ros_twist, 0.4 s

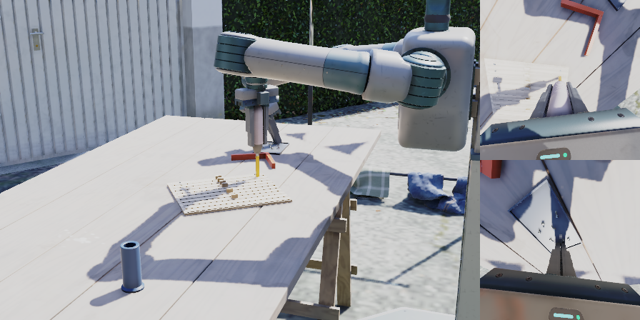R 620 -419 19, -24 -33 -91, 81 -59 0, 2. L 556 -11 126, 0 0 -100, -62 -78 0, 35. Base. Camera -41 1696 618, 34 -89 -29, -94 -35 -2

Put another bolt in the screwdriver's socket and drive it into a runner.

right_twist: {linear: {x: 0.000, y: 0.000, z: 0.026}, angular: {x: 0.00, y: 0.00, z: 0.00}}
right_gripper: {position: 0.000}
left_twist: {linear: {x: 0.000, y: 0.000, z: 0.000}, angular: {x: 0.00, y: 0.00, z: 0.00}}
left_gripper: {position: 0.000}
cmd_vel: {linear: {x: 0.000, y: 0.000}, angular: {z: 0.000}}
